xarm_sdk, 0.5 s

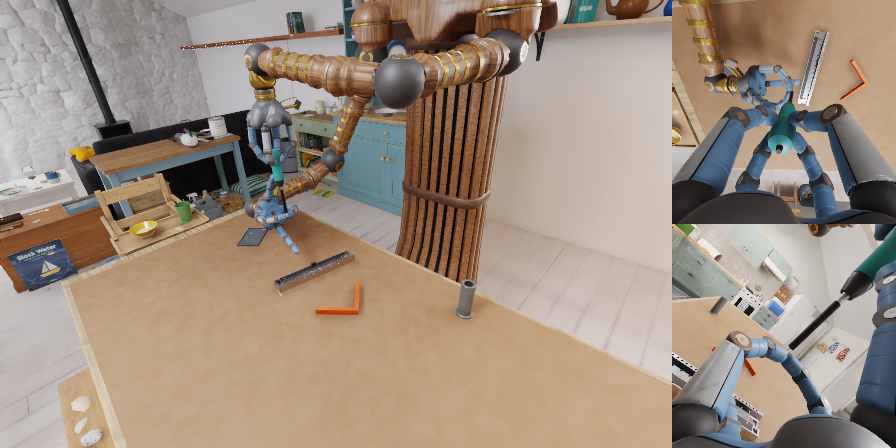R 603 -203 217, 9 97 23, 100 -9 -2, 0, tips 0 -8 163, 140 0 162, 1 8 163, -139 0 164. L 604 -215 424, -3 -6 -100, -67 74 -3, 28, tips 0 23 177, 23 -2 179, 0 -25 179, -25 -1 176. Base. Camera 1161 658 737, -59 -65 -49, -71 70 -7
right.set_servo_cartesian([602.7, -202.6, 217.3, -4.7, -76.9, -90.5])
right.set_gripper_position(0)
right.move_thumb(0.0, -7.9, 163.2)
right.move_index(140.0, 0.4, 161.9)
right.move_middle(0.5, 7.7, 163.3)
right.move_ring(-138.6, -0.1, 164.1)
left.set_servo_cartesian([604.0, -214.8, 423.7, -178.4, -3.6, -138.2])
left.set_gripper_position(123)
left.move_thumb(0.0, 22.8, 177.1)
left.move_index(23.3, -1.5, 178.7)
left.move_middle(-0.2, -25.2, 179.2)
left.move_ring(-25.2, -0.6, 176.3)
base.move(0.0, 0.0, 0.0)

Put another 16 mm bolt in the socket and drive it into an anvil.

right.set_servo_cartesian([602.7, -202.5, 217.3, -4.6, -76.9, -90.6])
right.set_gripper_position(20)
right.move_thumb(0.0, -12.3, 163.4)
right.move_index(141.5, 0.4, 160.9)
right.move_middle(0.5, 11.5, 163.3)
right.move_ring(-140.6, -0.1, 162.8)
left.set_servo_cartesian([603.9, -214.8, 424.8, -178.3, -3.6, -138.2])
left.set_gripper_position(59)
left.move_thumb(5.0, -4.2, 160.1)
left.move_index(-18.1, -1.9, 149.2)
left.move_middle(-1.1, 19.8, 146.2)
left.move_ring(15.9, -1.7, 145.2)
